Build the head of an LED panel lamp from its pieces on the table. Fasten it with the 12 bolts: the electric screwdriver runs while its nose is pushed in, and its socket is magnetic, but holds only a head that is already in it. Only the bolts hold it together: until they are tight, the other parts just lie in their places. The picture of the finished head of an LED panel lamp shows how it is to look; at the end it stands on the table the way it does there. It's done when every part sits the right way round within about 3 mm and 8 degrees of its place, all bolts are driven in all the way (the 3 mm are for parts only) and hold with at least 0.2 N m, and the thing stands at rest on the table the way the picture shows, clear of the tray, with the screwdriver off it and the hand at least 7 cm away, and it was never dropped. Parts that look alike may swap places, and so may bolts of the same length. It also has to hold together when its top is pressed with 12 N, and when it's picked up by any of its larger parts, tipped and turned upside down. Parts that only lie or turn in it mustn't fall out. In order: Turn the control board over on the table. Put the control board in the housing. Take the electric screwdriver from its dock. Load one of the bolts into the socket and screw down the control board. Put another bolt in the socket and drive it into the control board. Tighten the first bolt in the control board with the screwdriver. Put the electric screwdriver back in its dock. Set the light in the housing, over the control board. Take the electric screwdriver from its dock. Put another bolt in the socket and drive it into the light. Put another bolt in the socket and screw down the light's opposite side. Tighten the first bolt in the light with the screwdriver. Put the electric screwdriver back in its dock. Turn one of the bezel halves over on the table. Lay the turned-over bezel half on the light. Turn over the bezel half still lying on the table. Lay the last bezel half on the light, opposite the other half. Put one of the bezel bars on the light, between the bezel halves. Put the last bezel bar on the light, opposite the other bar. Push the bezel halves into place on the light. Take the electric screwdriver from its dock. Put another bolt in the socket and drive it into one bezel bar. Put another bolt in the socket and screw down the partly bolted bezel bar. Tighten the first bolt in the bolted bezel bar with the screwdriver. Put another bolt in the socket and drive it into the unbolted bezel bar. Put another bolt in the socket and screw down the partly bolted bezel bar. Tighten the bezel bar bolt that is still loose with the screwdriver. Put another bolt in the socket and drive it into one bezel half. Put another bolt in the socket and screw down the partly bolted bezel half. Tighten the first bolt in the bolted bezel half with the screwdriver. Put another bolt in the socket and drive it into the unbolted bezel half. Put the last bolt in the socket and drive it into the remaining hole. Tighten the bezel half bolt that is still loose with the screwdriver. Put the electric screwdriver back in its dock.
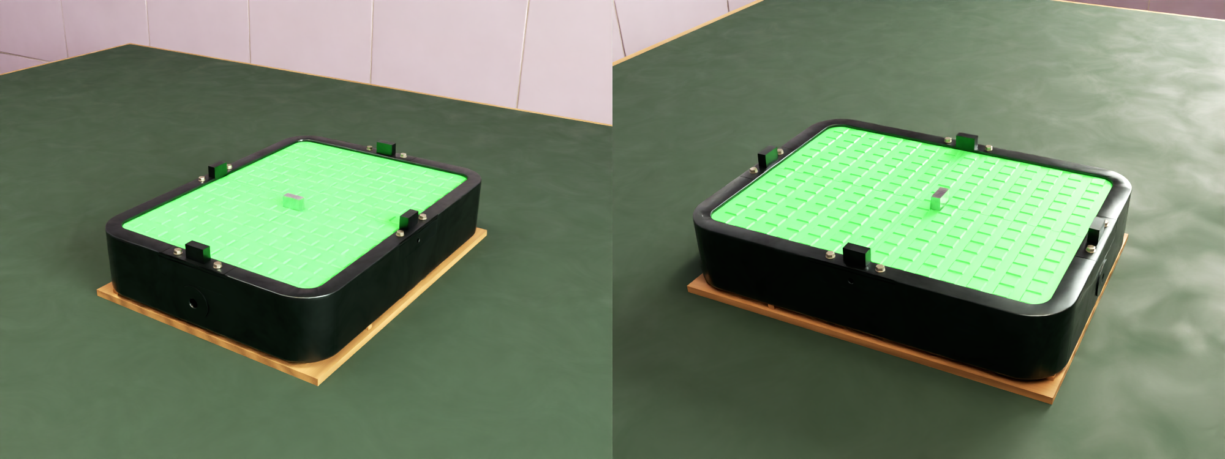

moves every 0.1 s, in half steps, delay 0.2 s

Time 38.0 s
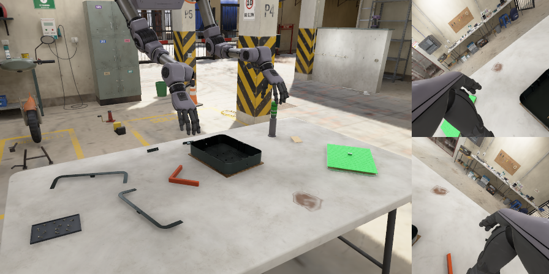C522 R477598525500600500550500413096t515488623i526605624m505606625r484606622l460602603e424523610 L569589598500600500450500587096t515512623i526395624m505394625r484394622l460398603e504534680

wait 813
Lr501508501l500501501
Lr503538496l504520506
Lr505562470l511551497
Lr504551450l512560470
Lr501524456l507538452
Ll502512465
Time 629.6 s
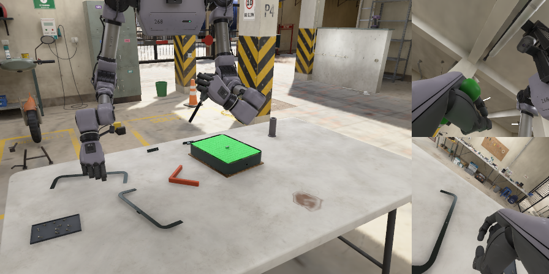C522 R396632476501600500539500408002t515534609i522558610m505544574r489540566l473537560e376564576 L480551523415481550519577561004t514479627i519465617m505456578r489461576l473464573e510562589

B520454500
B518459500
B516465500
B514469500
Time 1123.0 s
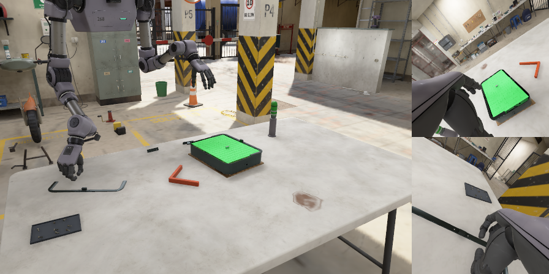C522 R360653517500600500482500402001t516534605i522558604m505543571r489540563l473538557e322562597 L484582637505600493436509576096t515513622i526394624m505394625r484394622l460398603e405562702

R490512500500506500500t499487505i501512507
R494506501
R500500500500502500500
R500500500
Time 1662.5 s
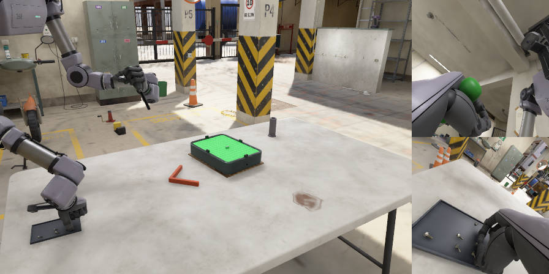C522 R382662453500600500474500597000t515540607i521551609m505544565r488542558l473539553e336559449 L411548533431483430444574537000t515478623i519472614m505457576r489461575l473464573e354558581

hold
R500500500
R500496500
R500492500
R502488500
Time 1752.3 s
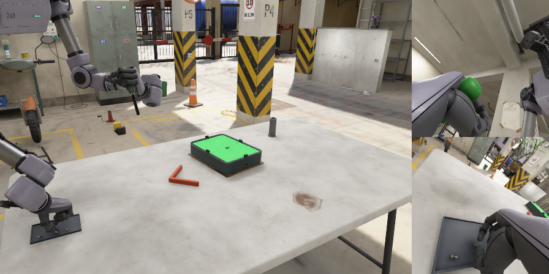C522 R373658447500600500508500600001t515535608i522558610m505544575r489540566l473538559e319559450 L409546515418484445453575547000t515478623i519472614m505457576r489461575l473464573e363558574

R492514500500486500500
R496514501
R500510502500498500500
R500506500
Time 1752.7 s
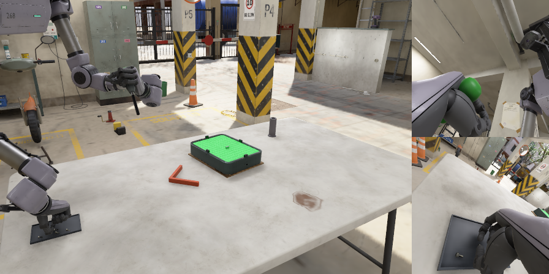C522 R371661447500600500497500600001t515535608i522558610m505544575r489540566l473538559e323559451 L409546515418484445453575547000t515478623i519472614m505457576r489461575l473464573e363558574

hold
hold
hold
hold
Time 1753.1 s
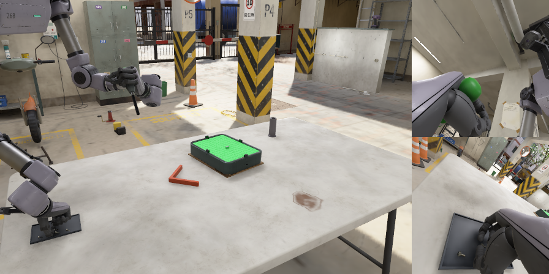C522 R371662447500600500497500600001t515535608i522558610m505544575r489540566l473538559e323559451 L409546515418484445453575547000t515478623i519472614m505457576r489461575l473464573e363558574

hold
hold
hold
hold
hold
R500502500 Li499515487
hold
hold
Li499515487
hold
Rt500499501
hold
Ri500501500
hold
hold
Rt500498501
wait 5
Ri500499500
hold
Rt500498501
hold
R502502500
R504502501i500501500
R506500501
R509500504
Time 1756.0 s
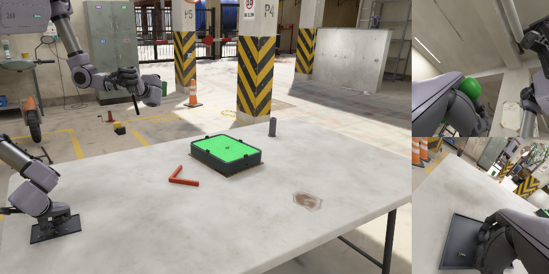C522 R371662447500600500497500600001t516535608i522557609m505544575r489540566l473538559e324559451 L409546515418484445453575547000t515478623i519472615m505457576r489461575l473464573e363558574

R509502504
R510502502
R508500502
R509500504t499499502
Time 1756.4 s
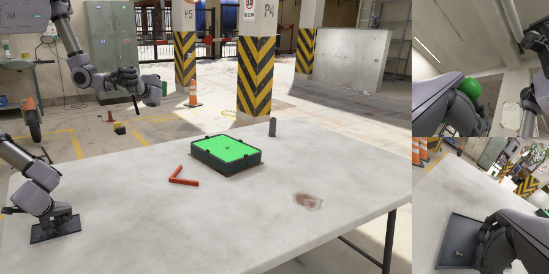C522 R372662448500600500497500600002t516534608i522558609m505544575r489540566l473538559e325559451 L409546515418484445453575547000t515478623i519472614m505457576r489461575l473464573e363558574

hold
R504502501t498499501
Rt499503500i500497500
Rt499504500i499496500
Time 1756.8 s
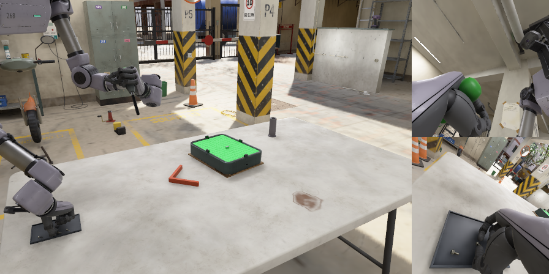C522 R373662448500600500497500600002t516534609i522558609m505544575r489540566l473538559e326559452 L409546515418484445453575547000t515478623i519472614m505457576r489461575l473464573e363558574

Rt500504500i500495500
Rt500503500i499495500
Rt500503500i499495500
Rt500503500
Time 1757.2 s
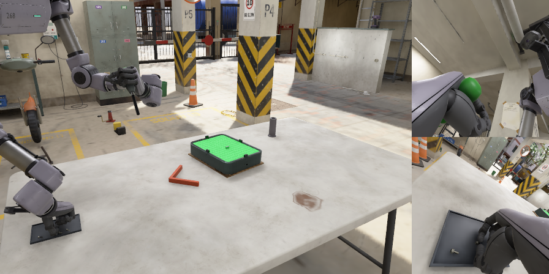C522 R374662448500600500497500600000t515539608i521554609m505544575r489540566l473538559e326559451 L409546515418484445453575547000t515478623i519472614m505457576r489461575l473464573e363558574

Rt500499500i500499500
Rt501502498i500497497m500500498r500500499l500500499
Rt501504498i500496497m500500497r500500497l500500497
Rt501504498m500500497
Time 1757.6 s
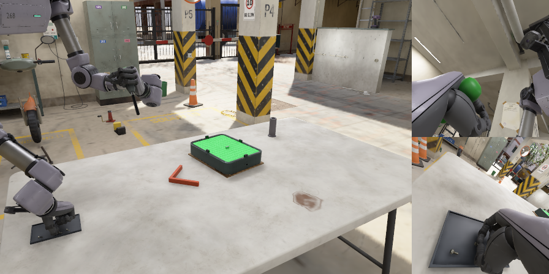C522 R374662448500600500497500600000t515539608i521551610m505544575r489540566l473538559e326559452 L409546515418484445453575547000t515478623i519472614m505457576r489461575l473464573e363558574

Rt501505498m500500497r500500497l500500498
Rm500500497r500500497l500500498
Rm500500497l500500498
Rt501502499m500500497r500500497l500500498
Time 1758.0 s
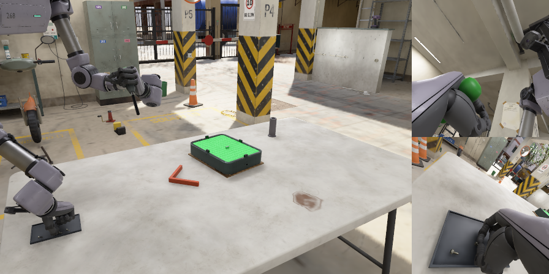C522 R374662448500600500497500600000t515540607i521551609m505544570r489540562l473538556e326559452 L409546515418484445453575547000t515478623i519472614m505457576r489461575l473464573e363558574

Rm500500497l500501498
Rm500500497r500501498
hold
Rr500501499
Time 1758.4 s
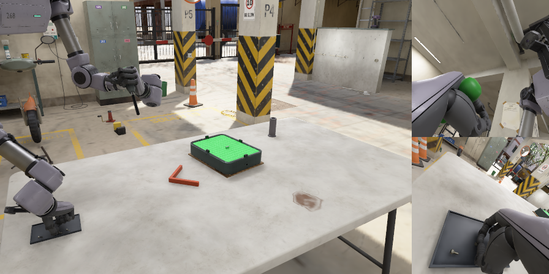C522 R374662448500600500497500600000t515540607i521551609m505544566r489540559l473539553e326559452 L409546515418484445453575547000t515478623i519472614m505457576r489461575l473464573e363558574

Rr500501500
hold
R500500500
hold
R500498500
R500492500
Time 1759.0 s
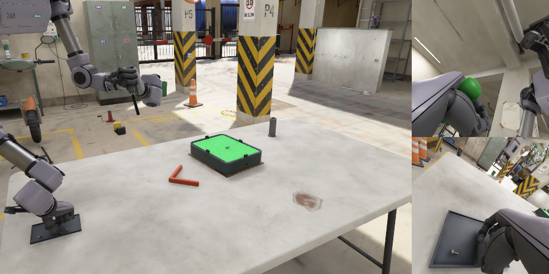C522 R374662448500600500497500600000t515540607i521551609m505544565r488542558l473539553e326559452 L409546515418484445453575547000t515478623i519472614m505457576r489461575l473464573e363558574

R500488500
R502482500
R502478500
R500478500
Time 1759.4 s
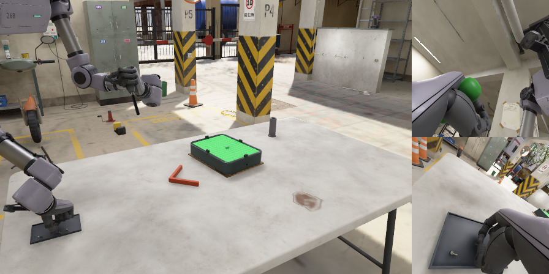C522 R374659448500600500497500600000t515540607i521550609m505544565r488542558l473539553e324559452 L409546515418484445453575547000t515478623i519472614m505457576r489461575l473464573e363558574

R500482500
R500490500
R500496500
hold
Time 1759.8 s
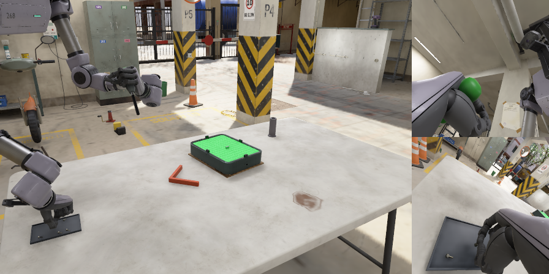C522 R374656448500600500497500600000t515540607i521550609m505544565r488542558l473539553e320559451 L409546515418484445453575547000t515478623i519472614m505457576r489461575l473464573e363558574

Li499515486
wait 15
Li499515487
Rt502503500
hold
Li499515487
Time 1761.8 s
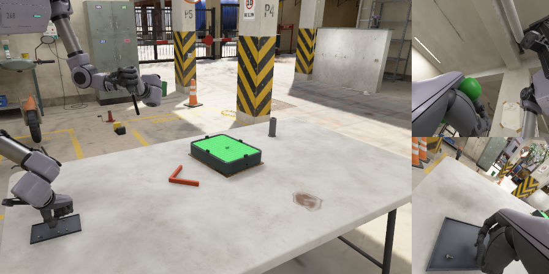C522 R374655448500600500497500600000t515540607i521550609m505544565r488542558l473539553e320559451 L409546515418484445453575547000t515478623i519472615m505457576r489461575l473464573e363558574

Rt501502499i500496497
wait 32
R502498500
R504492501
R505482503503502503500
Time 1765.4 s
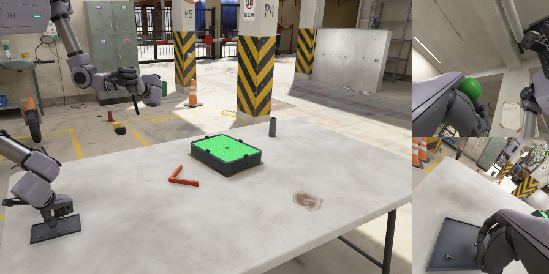C522 R374655448500600500497500600000t515540608i521551609m505544565r488542558l473539553e320559451 L409546515418484445453575547000t515478623i519472614m505457576r489461575l473464573e363558574

R513472505506508508500 L499500498
R524466510509512513500 L499502496
R535462517514516518500 L499502494502498499500
R542460521518520521500 L499500494
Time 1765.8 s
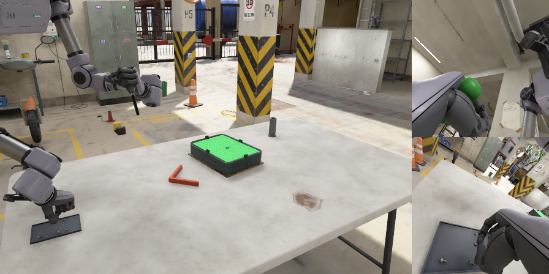C522 R376650450495600505502496600000t515540608i521551609m505544565r488542558l473539553e321559450 L409546514418484445453575547000t515478623i519472614m505457576r489461575l473464573e363558573

R547462520520522521500 L498500493
R547464520520522521500 L498502493
R551464521519522523500 L499502494502498499500
R550464522521522524500 L499502494
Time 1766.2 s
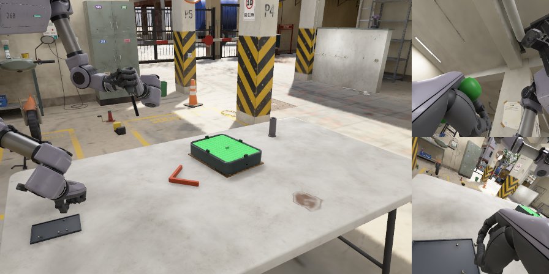C522 R385642455482596520519484597000t515540608i521551609m505544565r488542558l473539553e330558448 L409546513419484444453574548000t515478623i519472614m505457576r489461575l473464573e362558573

R548462522521522524500 L499502494
R542462521521522524500 L498502493502498499500
R542464521519522523500 L497502495
R546464522519524523500 L497504495
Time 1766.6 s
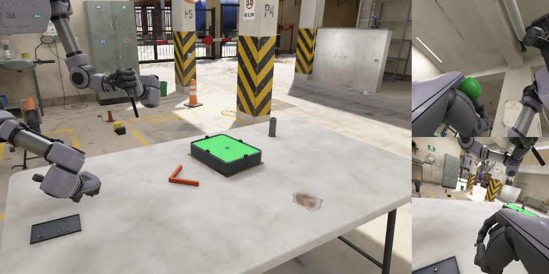C522 R395633460470588538537475589000t515540608i521550609m505544565r488542558l473539553e341556446 L408547512420485443452574548000t515478623i519472614m505457576r489461575l473464573e361558572

R549466520520524521500 L499502494
R549466520521524522500 L498502493502498499500
R546464522521522522500 L498502493
R543464525519522523500 L498502493
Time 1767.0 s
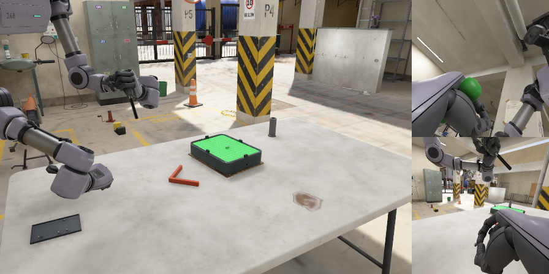C522 R405625465465576555556470577000t515540608i521550609m505544565r488542558l473539553e350553445 L408548510420485442452573548000t515478623i519472614m505457576r489461575l473464573e360558571

R544466523519522523500 L499502494
R544466521519522523500 L498502493502498499500
R542466521520522521500 L498502493
R540464522519524523500t501502500 L498502491
